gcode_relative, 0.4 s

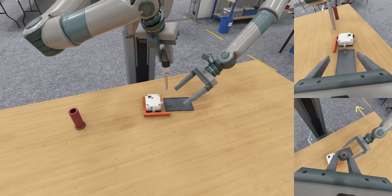R 497 -65 285, -28 43 -86, 70 70 13, 32. L 512 34 72, -4 -74 -67, -99 10 -5, 112. Base. Camera 994 -313 589, -69 23 -69, 32 95 0

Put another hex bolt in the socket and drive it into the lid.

T1 G91 G1 X-55.3 Y-18.0 Z-19.2 A4.2 B-4.7 C-0.5 S22.5
T2 G91 G1 X-2.4 Y4.1 Z-12.4 A0.5 B1.4 C-4.1 S112.0
